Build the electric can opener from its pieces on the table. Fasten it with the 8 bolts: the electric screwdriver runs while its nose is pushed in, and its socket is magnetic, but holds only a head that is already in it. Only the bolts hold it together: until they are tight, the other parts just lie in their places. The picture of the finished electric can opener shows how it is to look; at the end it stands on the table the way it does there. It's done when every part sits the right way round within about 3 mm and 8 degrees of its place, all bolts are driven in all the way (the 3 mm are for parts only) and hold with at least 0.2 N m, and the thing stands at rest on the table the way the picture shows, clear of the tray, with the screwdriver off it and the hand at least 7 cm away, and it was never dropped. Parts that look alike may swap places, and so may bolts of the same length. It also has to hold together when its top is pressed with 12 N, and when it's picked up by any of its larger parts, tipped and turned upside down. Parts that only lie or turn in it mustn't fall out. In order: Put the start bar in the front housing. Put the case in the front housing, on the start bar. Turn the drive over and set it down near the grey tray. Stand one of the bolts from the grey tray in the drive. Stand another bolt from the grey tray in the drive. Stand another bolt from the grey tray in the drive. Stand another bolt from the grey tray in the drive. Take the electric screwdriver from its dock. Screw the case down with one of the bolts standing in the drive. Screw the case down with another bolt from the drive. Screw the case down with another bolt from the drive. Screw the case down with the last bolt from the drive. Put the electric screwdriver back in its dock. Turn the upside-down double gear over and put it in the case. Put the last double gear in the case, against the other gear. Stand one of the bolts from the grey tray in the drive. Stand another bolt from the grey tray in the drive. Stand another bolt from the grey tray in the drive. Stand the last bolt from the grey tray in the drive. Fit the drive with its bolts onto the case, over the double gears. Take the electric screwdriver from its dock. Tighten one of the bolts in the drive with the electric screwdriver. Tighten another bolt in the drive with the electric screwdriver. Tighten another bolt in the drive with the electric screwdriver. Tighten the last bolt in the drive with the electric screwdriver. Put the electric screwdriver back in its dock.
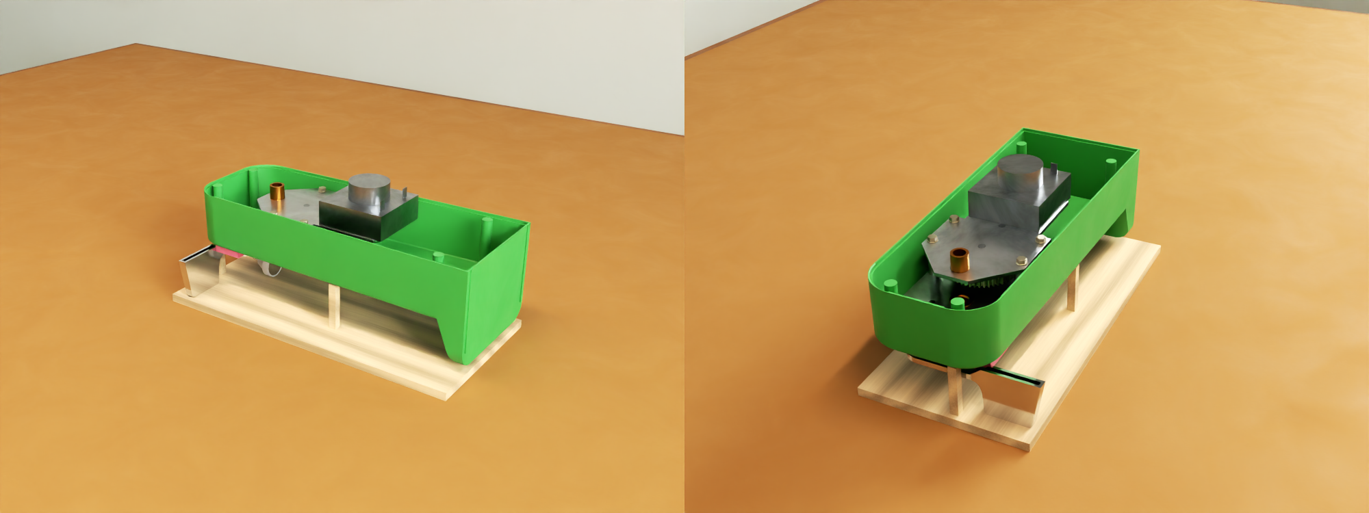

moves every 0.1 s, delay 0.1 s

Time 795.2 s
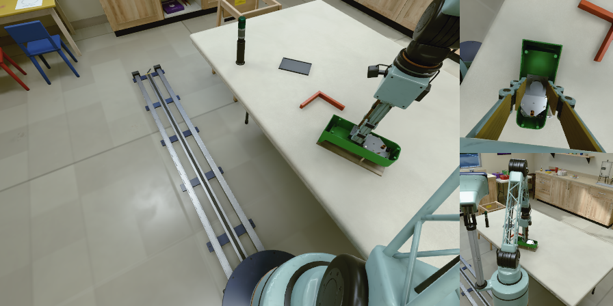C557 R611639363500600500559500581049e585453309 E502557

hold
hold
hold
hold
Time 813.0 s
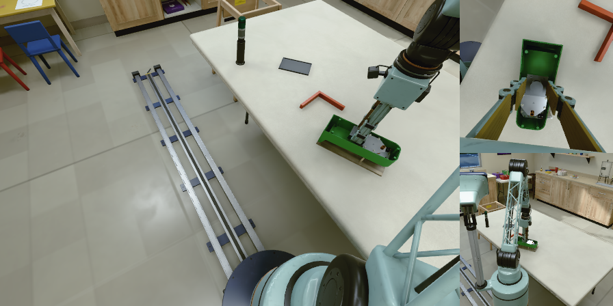C557 R611640363499600501558500581049e586453309 E502557

hold
hold
hold
hold
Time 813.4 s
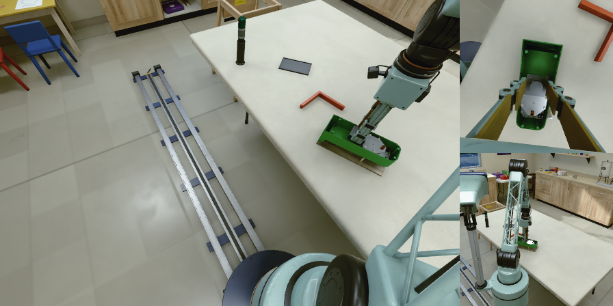C557 R611640363499600501558500581049e586453309 E502557

hold
hold
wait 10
R500500500500500500514
R500500500500500500507
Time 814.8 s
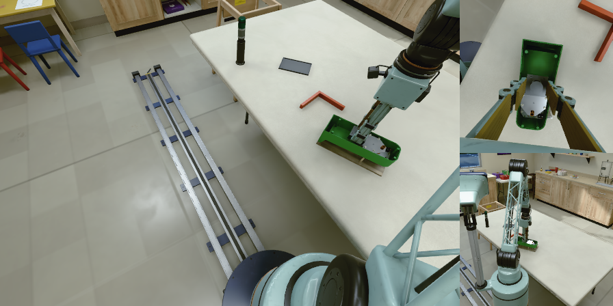C557 R611640363499600501558500581051e586453309 E502557

hold
hold
hold
hold
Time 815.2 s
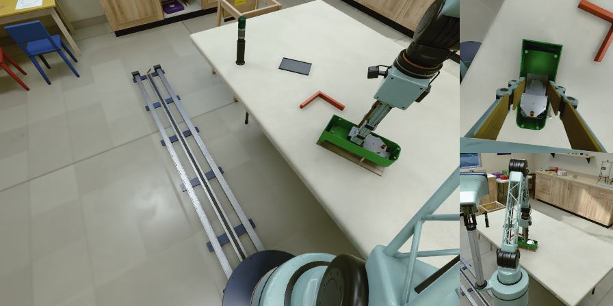C557 R611640363499600501558500581056e586453309 E502557

hold
hold
hold
hold
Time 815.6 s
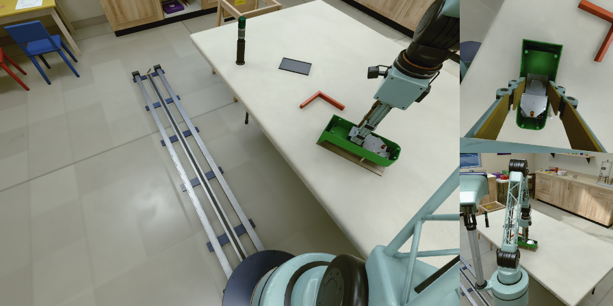C557 R611640363499600501558500581056e586453309 E502557

hold
hold
hold
hold
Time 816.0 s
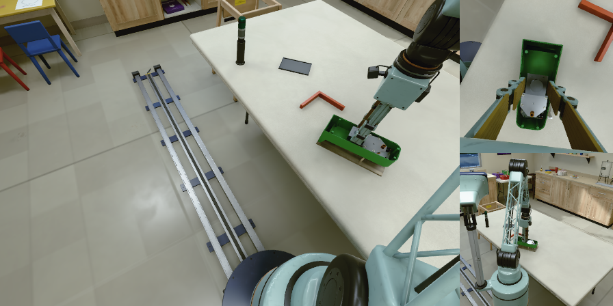C557 R611640363499600501558500581056e586453309 E502557

hold
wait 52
R500498500
R500491500
R500483500
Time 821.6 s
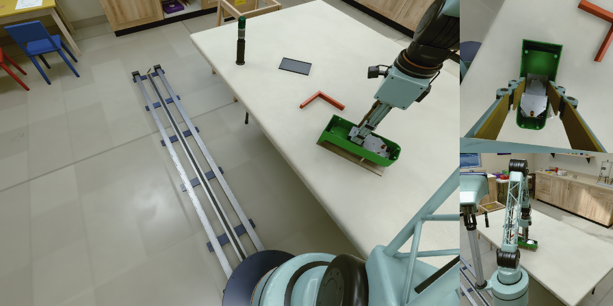C557 R611638363499600501558500581056e585452308 E502557

R499476500
R497473503500500500495
R491470513
R484471524
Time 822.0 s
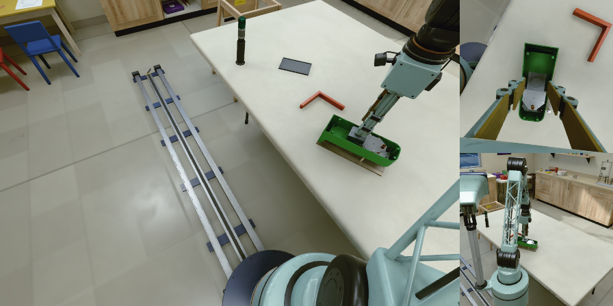C557 R610627365500600501559499581051e580448300 E502557

R477474533
R474477538
R471480541500499501500
R470481542
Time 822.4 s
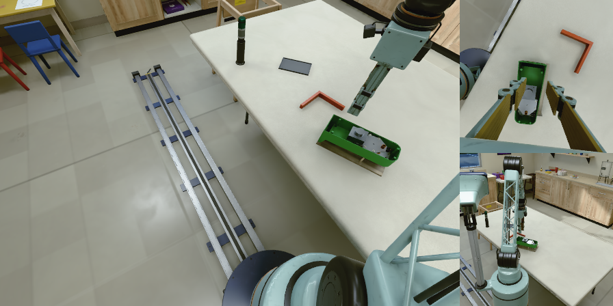C557 R599617379500600500558500581051e573447301 E502557

R471484542
R472486542501499501500
R471488543
R469488543501499501500
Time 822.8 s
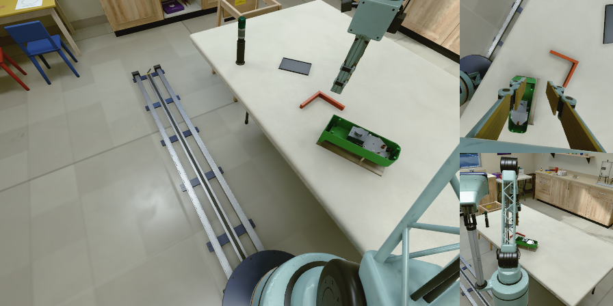C557 R587611396501600500558500582051e568450308 E502557

R468489542
R469489542501499502500
R470490544501499502500
R470491546
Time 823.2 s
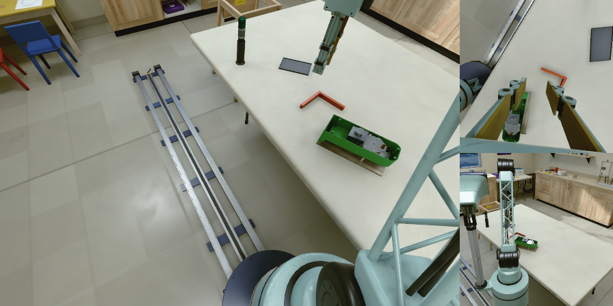C557 R575606414500600499557500582051e563454318 E502557

R468493545501499501500
R467494543
R467495543502499501500
R469494543502499501500
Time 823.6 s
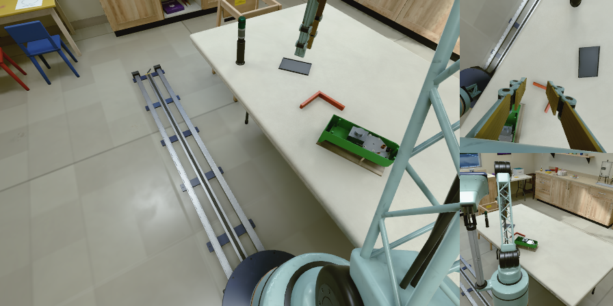C557 R563603429500600499556501583051e559459326 E502557

R470494544502499501500
R470494544
R469495543501499501500
R468496542
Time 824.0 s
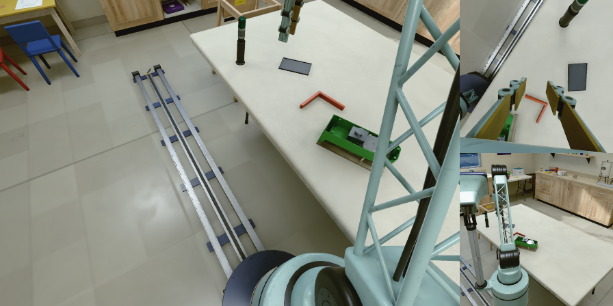C557 R551599447500600499555501583051e553466338 E502557

R468496544502499501500
R469496545
R469496545502499500500
R469498545
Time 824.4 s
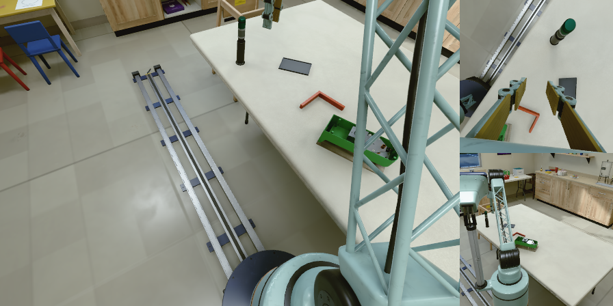C557 R537597466500600499554501584051e545480354 E502557

R468499544501499501500
R468501544
R468503544
R470504541
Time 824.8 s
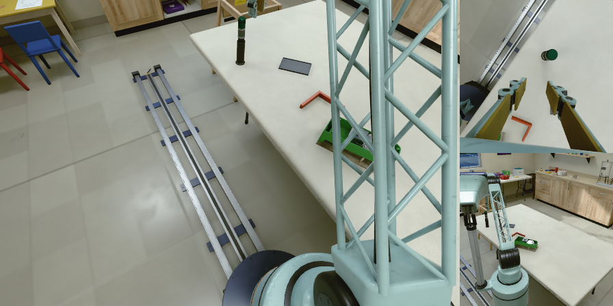C557 R523596484500600498553501585051e538498369 E502557

R476506536
R481508529502499501500
R486511520
R491513513
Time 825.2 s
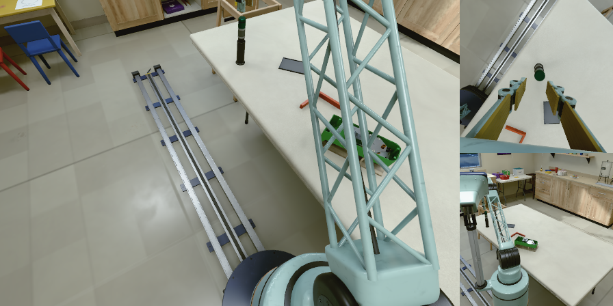C557 R515598496500600499552501585051e533515380 E502557

R496514506
R498511502
R500506500501500500500
hold
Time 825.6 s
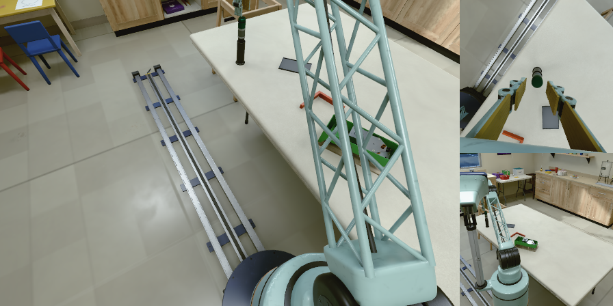C557 R514602497500600500552501585051e532517381 E502557

hold
R500500500
hold
hold
hold
